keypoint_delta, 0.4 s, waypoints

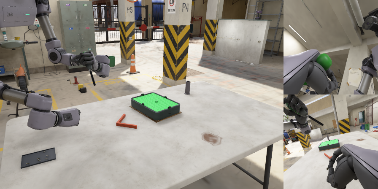R -342 468 892, -21 61 76, 92 -13 36, 0, tips 15 41 108, 21 51 109, 5 44 65, -12 42 58, -27 39 53. L -346 205 1053, -81 -15 -57, -48 72 50, 0, tips 15 -23 123, 19 -29 115, 5 -43 77, -11 -39 75, -27 -36 73. Base. Camera 641, 0 37 93, 100 1 0

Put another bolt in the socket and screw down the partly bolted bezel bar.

R558486514503444537513444534t501502500i500496497m500500500r500500500l500501499 L496502494502502497502502496t503483497i499515486m500499497r500499490l500499486 B500500500
